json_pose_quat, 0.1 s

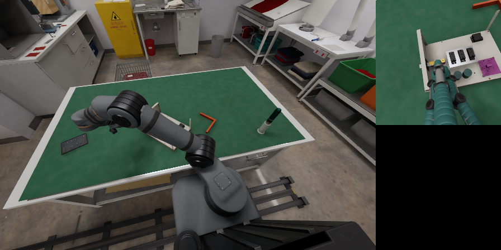R 550 302 167, 54 -53 -65, -38 -85 37, 8. Base. Camera 12 153 729, 58 -13 -80, -22 -98 0
{"arm": {"position": [0.550, 0.302, 0.167], "rotation": [0.247, 0.902, -0.121, 0.334], "gripper": 0.008}, "base": [0.000, 0.000, 0.000]}

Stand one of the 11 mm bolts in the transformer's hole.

{"arm": {"position": [0.556, 0.293, 0.141], "rotation": [0.277, 0.881, -0.119, 0.364], "gripper": 0.007}}
